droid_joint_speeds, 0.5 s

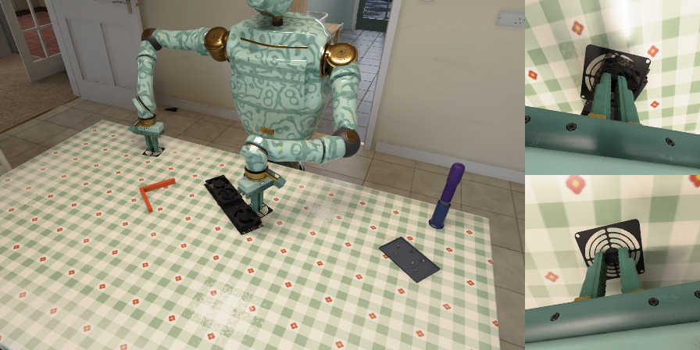R joints 58 91 -91 114 87 -61 35, 296 -470 15, 0 0 -100, 18 -98 0, 17. L joints 63 23 -60 85 99 -124 -20, 521 132 82, -1 1 -100, 91 -41 -1, 7. Torso joints 305. Base. Camera 1301 505 821, -74 -34 -58, -42 91 1

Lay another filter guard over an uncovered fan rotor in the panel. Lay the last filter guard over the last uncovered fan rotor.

[0.00, 0.00, 0.00, 0.00, 0.00, 0.00, 0.00, 0.89, -0.07, -0.23, -0.03, -0.22, -0.25, 0.17, -0.40, 1.00, 0.000, 0.000, 0.000, 0.000]
